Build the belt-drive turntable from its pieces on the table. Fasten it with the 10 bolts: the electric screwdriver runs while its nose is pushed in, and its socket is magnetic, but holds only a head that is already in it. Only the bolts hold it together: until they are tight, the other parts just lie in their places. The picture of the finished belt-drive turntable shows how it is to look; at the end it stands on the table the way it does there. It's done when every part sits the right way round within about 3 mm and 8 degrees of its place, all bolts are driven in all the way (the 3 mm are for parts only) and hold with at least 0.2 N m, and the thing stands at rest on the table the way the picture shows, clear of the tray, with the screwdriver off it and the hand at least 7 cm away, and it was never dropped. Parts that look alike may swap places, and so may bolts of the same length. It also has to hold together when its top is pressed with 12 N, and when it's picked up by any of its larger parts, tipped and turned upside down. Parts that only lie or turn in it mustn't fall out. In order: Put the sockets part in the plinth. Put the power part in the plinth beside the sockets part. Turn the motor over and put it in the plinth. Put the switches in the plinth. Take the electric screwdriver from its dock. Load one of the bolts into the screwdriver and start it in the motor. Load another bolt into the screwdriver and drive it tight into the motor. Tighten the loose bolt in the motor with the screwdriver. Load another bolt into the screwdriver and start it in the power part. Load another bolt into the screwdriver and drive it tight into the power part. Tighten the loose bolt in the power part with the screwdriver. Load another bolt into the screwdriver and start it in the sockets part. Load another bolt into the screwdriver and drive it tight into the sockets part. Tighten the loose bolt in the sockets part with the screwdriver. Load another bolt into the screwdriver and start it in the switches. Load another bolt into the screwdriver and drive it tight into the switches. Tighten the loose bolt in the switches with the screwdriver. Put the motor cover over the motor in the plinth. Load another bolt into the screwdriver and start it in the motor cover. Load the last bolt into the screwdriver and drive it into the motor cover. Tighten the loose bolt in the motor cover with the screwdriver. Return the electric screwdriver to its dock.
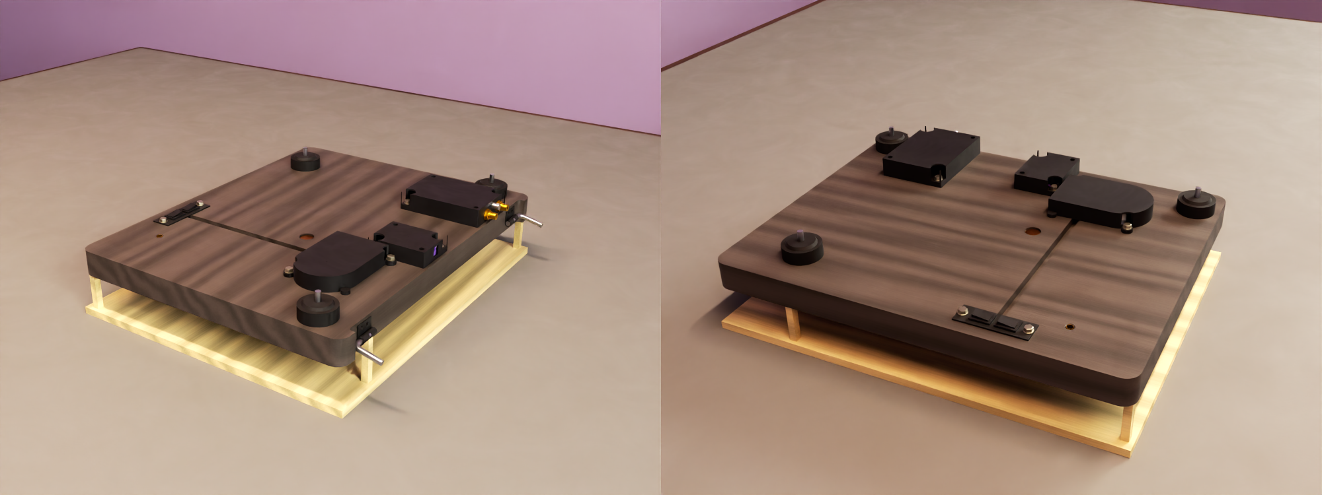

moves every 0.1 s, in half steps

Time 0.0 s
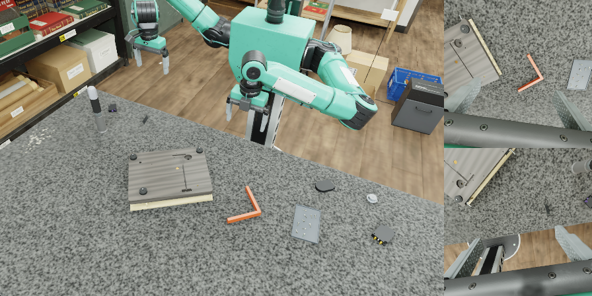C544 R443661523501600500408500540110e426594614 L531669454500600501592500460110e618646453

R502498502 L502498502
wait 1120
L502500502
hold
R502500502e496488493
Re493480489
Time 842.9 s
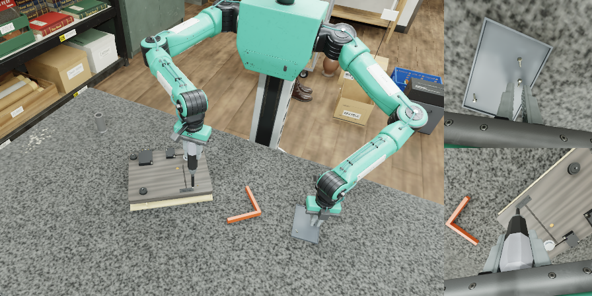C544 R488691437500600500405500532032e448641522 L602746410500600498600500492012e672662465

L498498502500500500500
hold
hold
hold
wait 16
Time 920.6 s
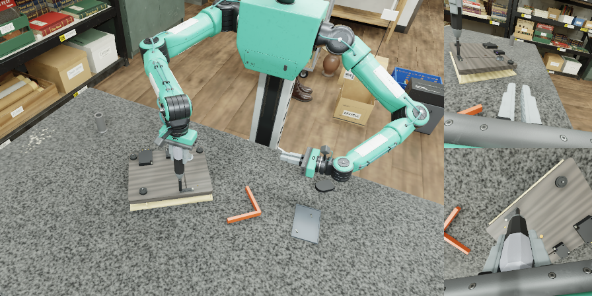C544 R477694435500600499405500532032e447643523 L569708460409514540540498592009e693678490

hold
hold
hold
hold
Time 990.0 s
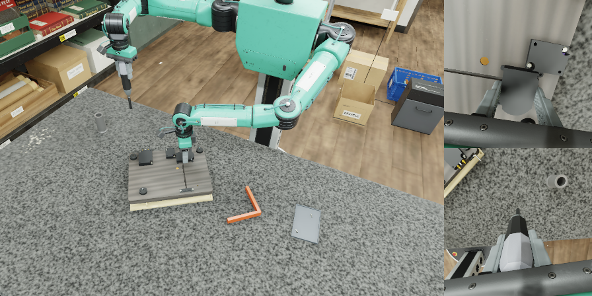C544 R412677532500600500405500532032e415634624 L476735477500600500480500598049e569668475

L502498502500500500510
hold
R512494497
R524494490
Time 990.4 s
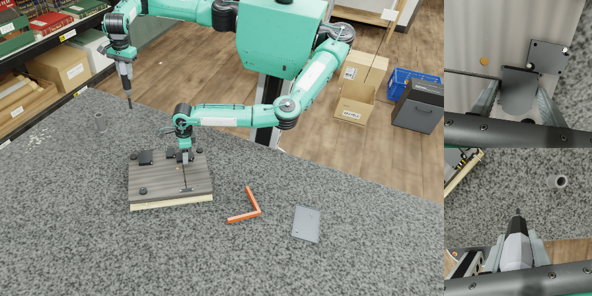C544 R413677532500600500405500532032e414634624 L476735477500600500480500598059e569668475

R547494479 L504486501
R569496470 L504468501500500500496
R588496462 L511450495500490500500
R597494459 L524438490500478500495
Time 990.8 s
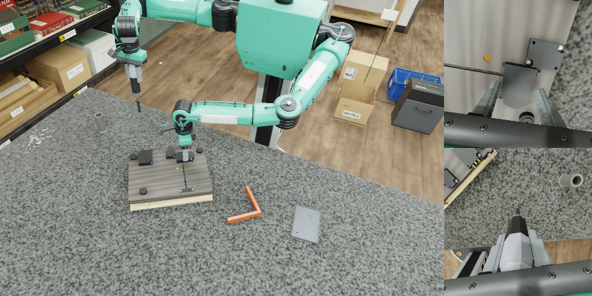C544 R425677526500600500405500532032e413636617 L477729477500600500477500597055e570666473

R601494457 L543452482500458502500
R603494456 L558478477500440500494
R603496456e495504415 L569500470500428500500
R603496456 L571506470500424500494e564520473
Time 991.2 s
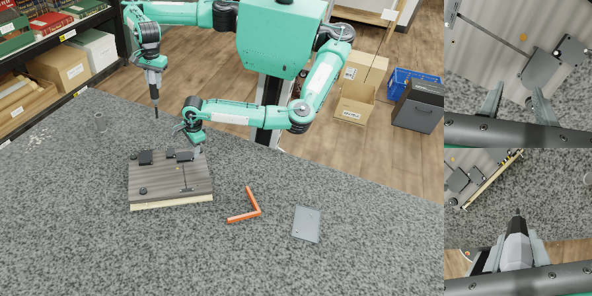C544 R444676518500600500405500532032e411637601 L486723473500600500447500585044e581668467

R603496456e505506405 L575508469500424500500
R605496458 L573504467500426500494
R605500458 L573510469500426500500
R604496454 L571506468500426500494
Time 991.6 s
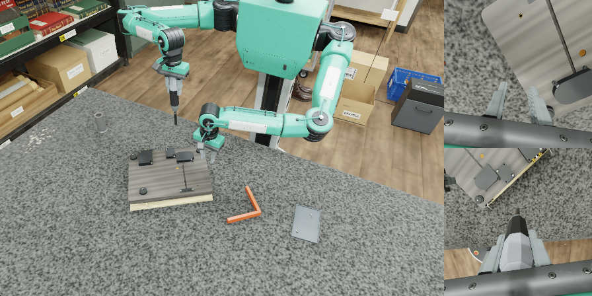C544 R467677507500600500405500532032e413639580 L502725465499600499408500539032e596671462

R602494454e529502391 L571506468500424500500
R601494459 L572506465500424500493
R599494459 L573508467500424500500
R599496457 L569506470500426500496
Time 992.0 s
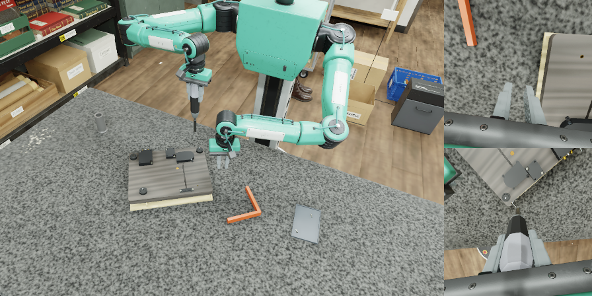C544 R488677498500600500405500532032e421640558 L517727457500600499401499485019e610677460

R599498457 L570508472500426500500
R599498457e558498405 L571506470500426500497
R603498456 L571508470500424500500
R605498456 L571506468500424500500
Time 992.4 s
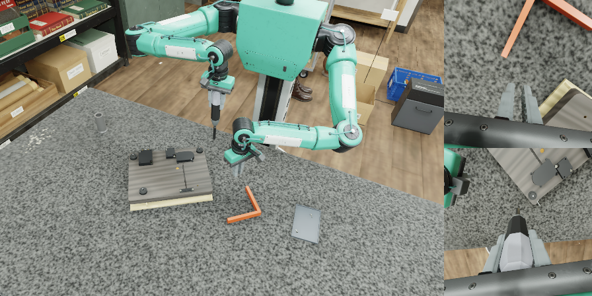C544 R509677488500600500405500532032e433640537 L531729451500600499423499436012e624682461

R603498458 L569506468500426500500
R599498459 L571508468500426500496
R590498463 L571508470498426500500
R574496467 L571506470498424500500
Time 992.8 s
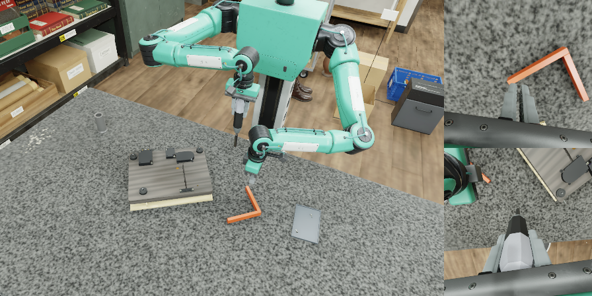C544 R530678479500600500405500532032e449640521 L546731444500600498468499405006e636685464

R556494475e547492465 L569506470500424500500
R537494483 L569506470500426500500
R524494490 L569506470500426500500
R515496495 L567508470498426500500
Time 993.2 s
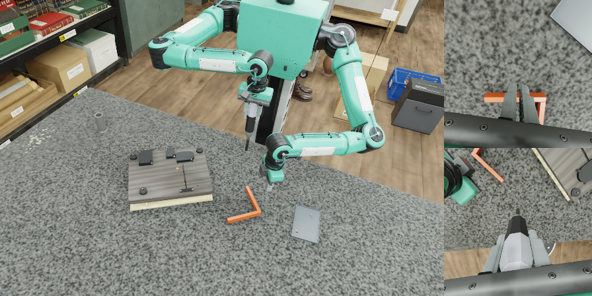C544 R539678475500600500405500532032e457638515 L561732437501600499522499402006e648687468

R511496495 L567506468498426500500
R506496499 L569508468500426500500
R504496501 L569508468500424500500
L567506470498424500500e541502517
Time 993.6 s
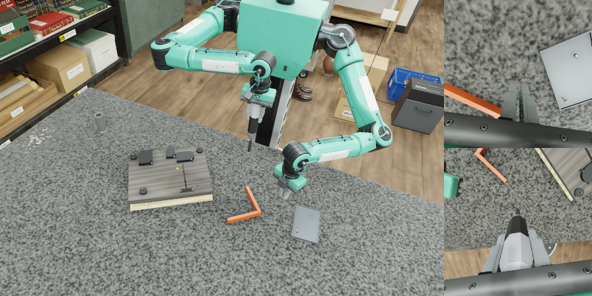C544 R541678473500600500405500532032e459638514 L573734431501600499564498423006e657689473

L566504473498426502500
L567506470498426502500
L567508468498426500500
L567508468498426500500
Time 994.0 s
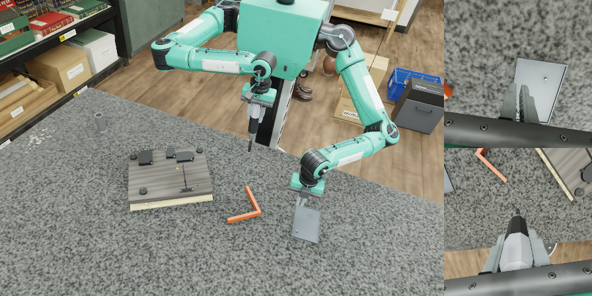C544 R541677473500600500405500532032e459638514 L590736423501600498597499475006e666690477

L561512472500432500500
L552520478500442502500
L538526485498458500500
L523530493498476500500
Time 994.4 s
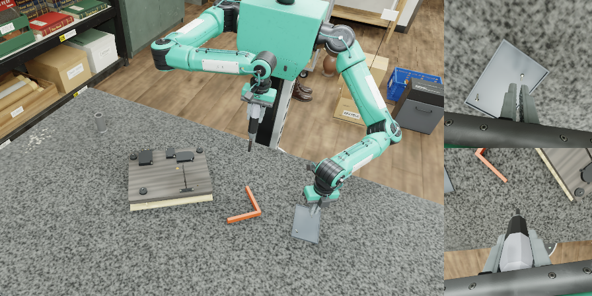C544 R541678473500600500405500532032e459638514 L600740418501600499599500514006e670692481

L509524496498490500500
L502518500
L498510502
L498508502
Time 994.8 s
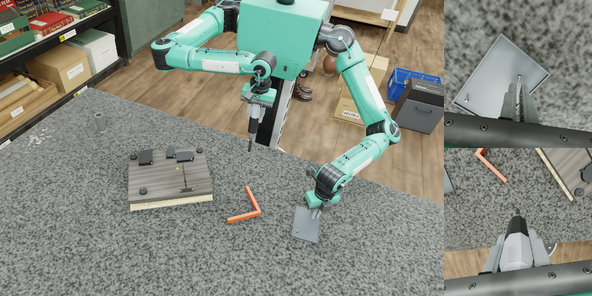C544 R541678473500600500405500532032e459638514 L602745417501600498598500521006e670693482

L498504502
hold
hold
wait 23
L499500504
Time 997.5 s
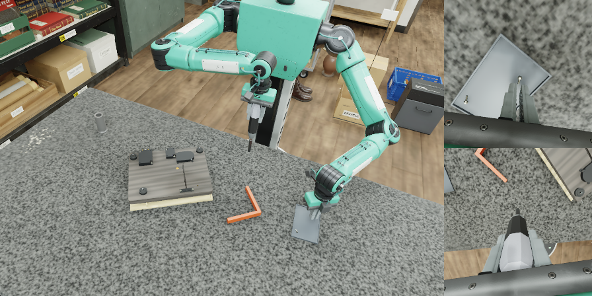C544 R541678473500600500405500532032e459638514 L602746417501600498598500521006e670693482

L497502507500502500500
L495504507500504500500
L497504507
L499504504
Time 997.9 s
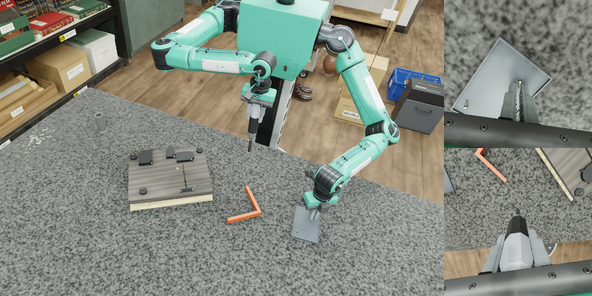C544 R541678473500600500405500532032e459638514 L602747418501600498598500519006e670694482

L498506502
L498506502
L501504504
hold
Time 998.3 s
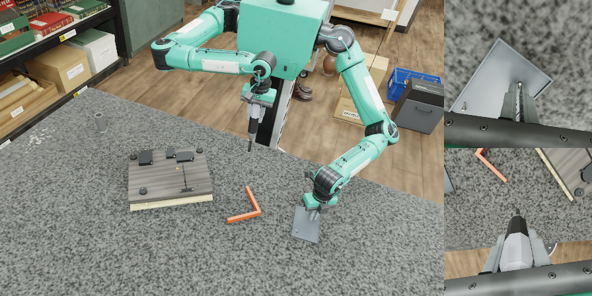C544 R541678473500600500405500532032e459638514 L602749418501600498598500519006e670694483

hold
L498496502
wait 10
L498498502500500500494
hold
